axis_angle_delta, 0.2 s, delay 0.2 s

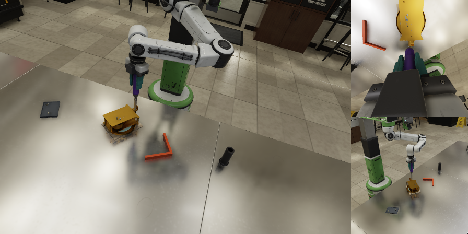R 658 -34 247, -1 0 -100, -39 -92 0, 30. Base. Camera 1426 272 846, -73 -9 -68, -28 95 17

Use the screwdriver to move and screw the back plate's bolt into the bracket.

position: 0.1 0.1 0.2; gripper: 0.1
base: 0.0 0.0 0.0
